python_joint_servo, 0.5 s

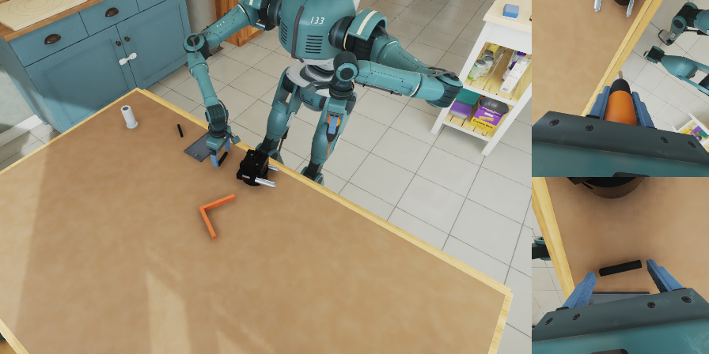R joints 72 21 -98 78 -104 73 -45, 493 -87 25, 0 0 -100, 97 25 0, 90. L joints 88 71 -71 125 -80 104 -15, 351 290 292, 0 0 -100, -94 -34 0, 35. Torso joints 405. Base. Camera 1122 616 1019, -50 -39 -77, -61 79 0
right.servo_j([1.255, 0.375, -1.703, 1.355, -1.818, 1.269, -0.787])
right.gripper.move(0.090)
left.servo_j([1.531, 1.241, -1.235, 2.182, -1.403, 1.821, -0.263])
left.gripper.move(0.035)
torso.move(0.405)
base.move(0.000, 0.000, 0.000)

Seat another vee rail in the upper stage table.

right.servo_j([1.239, 0.368, -1.709, 1.337, -1.827, 1.250, -0.794])
left.servo_j([1.533, 1.241, -1.233, 2.181, -1.401, 1.823, -0.262])
left.gripper.move(0.026)
